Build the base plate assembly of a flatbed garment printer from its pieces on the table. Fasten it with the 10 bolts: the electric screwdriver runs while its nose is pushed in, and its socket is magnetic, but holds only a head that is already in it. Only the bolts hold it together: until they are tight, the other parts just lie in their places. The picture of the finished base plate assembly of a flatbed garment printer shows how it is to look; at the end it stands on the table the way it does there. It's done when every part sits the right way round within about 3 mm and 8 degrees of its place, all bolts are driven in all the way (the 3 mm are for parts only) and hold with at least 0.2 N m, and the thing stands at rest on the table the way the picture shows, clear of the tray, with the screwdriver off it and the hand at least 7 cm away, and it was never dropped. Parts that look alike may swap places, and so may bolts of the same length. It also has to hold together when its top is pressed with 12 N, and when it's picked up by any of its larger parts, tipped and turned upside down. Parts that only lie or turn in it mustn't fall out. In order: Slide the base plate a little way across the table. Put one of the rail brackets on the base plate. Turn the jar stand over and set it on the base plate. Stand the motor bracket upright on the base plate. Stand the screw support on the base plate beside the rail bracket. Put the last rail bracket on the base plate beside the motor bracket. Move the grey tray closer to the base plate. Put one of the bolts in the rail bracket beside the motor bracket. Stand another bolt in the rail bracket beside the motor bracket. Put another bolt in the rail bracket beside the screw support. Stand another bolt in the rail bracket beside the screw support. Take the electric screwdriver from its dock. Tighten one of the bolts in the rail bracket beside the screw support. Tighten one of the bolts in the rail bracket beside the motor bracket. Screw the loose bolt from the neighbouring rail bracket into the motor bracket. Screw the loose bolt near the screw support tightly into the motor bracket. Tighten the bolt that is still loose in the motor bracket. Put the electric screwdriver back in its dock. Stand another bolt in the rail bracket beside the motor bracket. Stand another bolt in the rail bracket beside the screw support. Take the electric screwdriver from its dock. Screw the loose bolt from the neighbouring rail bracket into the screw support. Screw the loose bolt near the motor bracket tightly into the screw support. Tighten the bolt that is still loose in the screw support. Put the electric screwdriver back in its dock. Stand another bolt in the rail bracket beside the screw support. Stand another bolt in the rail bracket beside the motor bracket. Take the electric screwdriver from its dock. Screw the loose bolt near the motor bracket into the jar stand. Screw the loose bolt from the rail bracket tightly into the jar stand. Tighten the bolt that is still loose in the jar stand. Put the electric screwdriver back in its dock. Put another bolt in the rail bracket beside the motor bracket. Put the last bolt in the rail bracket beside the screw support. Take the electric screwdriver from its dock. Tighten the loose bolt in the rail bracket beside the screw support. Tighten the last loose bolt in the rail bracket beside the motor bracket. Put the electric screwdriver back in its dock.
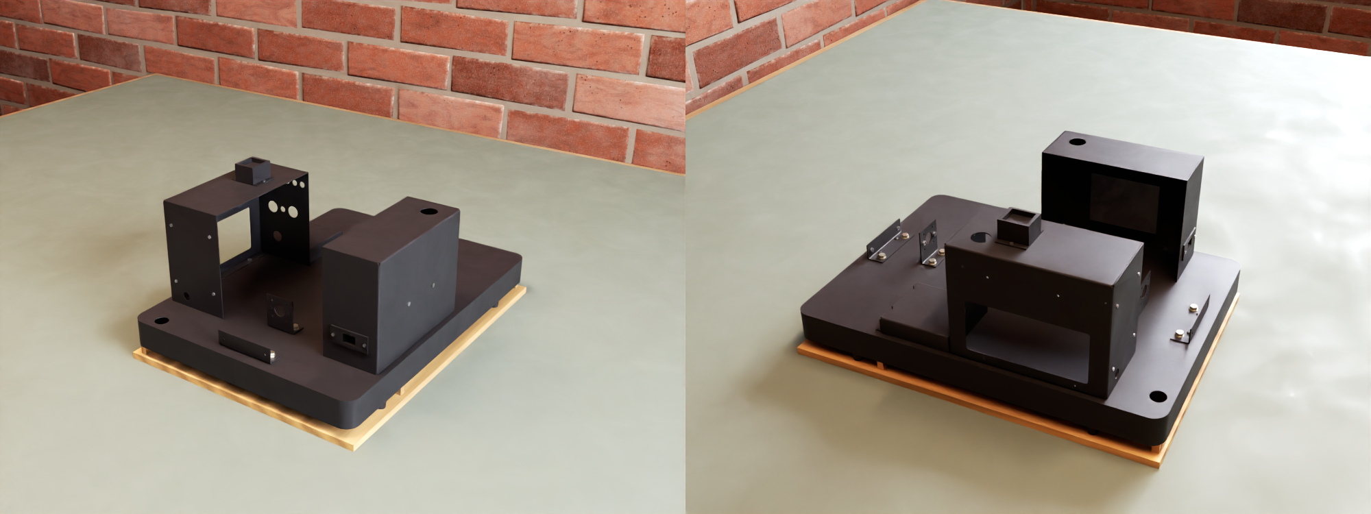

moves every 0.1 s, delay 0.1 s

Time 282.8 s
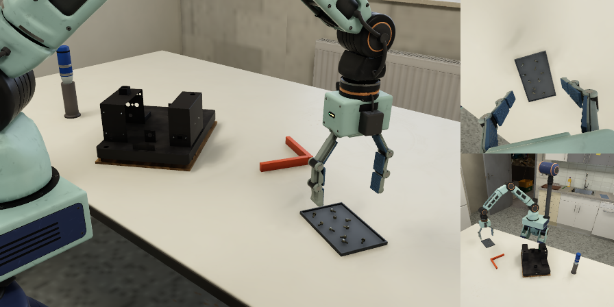C525 R556608439500600500593500536112e490488412

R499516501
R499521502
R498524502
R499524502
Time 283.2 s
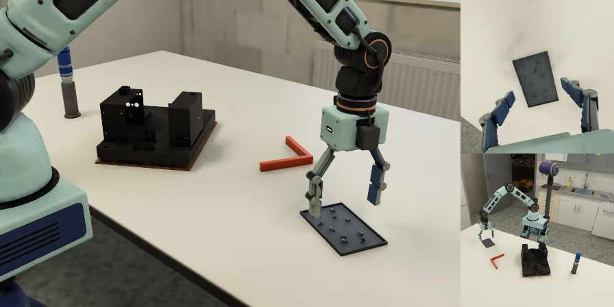C525 R556618440500600500593500536112e493492413

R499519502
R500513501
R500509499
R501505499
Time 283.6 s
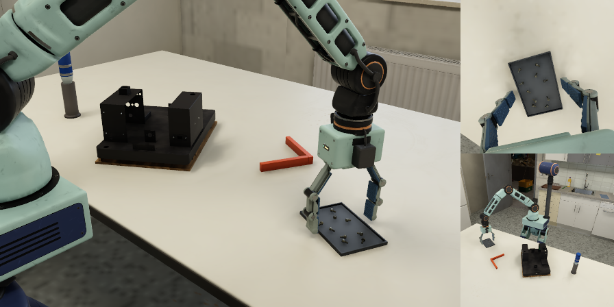C525 R556623440500600500593500536112e495495414

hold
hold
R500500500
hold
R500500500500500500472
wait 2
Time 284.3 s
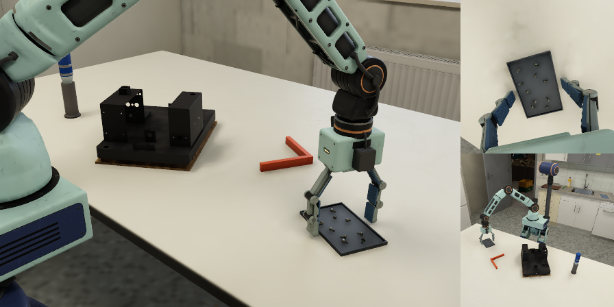C525 R556623440500600500593500536103e496495414

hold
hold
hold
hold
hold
